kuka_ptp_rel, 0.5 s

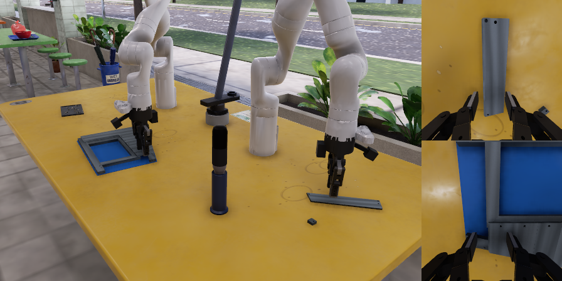R joints 60 52 16 77 -15 53 -49, 418 121 42, 1 -1 -100, -14 -99 0, 51. L joints -68 32 15 127 -26 22 -25, 135 671 46, 4 3 -100, 76 65 5, 47. Camera 914 1144 536, -56 -73 -39, -79 61 0

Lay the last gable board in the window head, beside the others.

R: PTP_REL {A1 0.08, A2 -2.11, A3 0.36, A4 -0.43, A5 0.60, A6 2.50, A7 -0.27}
